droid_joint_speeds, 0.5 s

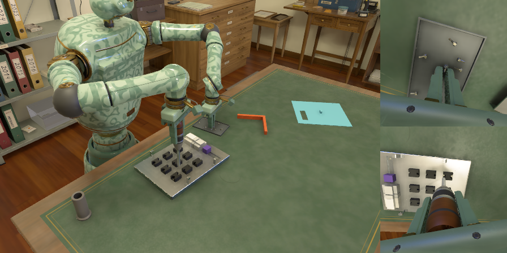R joints 113 45 -94 97 -119 112 16, 538 -230 201, 1 0 -100, 0 -100 0, 38. L joints 107 28 -120 98 -111 72 46, 506 138 15, 1 0 -100, -6 -100 0, 6. Torso joints 235. Base. Camera 930 -903 775, -38 73 -57, 89 45 -1

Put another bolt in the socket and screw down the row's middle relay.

[0.00, 0.00, 0.00, 0.00, 0.00, 0.00, 0.00, 0.75, 0.00, 0.00, 0.00, 0.00, 0.00, 0.00, 0.00, 1.00, 0.000, 0.000, 0.000, 0.000]
